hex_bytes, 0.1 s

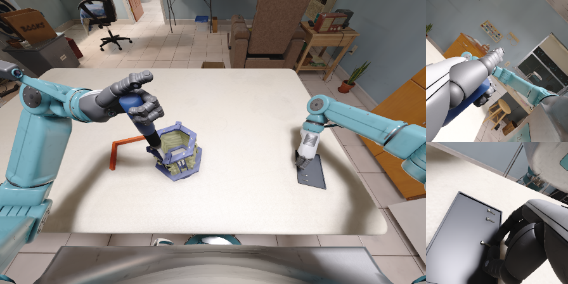R 351 512 259, 13 99 -8, -51 0 -86, 4, tips 17 33 106, 18 61 108, 6 43 74. L -113 174 149, 64 2 -77, -77 0 -64, 0, tips 66 -94 80, 22 -50 82, 5 -49 81. Base. Head 0 55. Camera 523, 0 82 57, 100 0 0

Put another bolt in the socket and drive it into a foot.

800800800800800800F4E800800800800800800800800800800800800800800800FFF800800800800800800800800800800800800800800
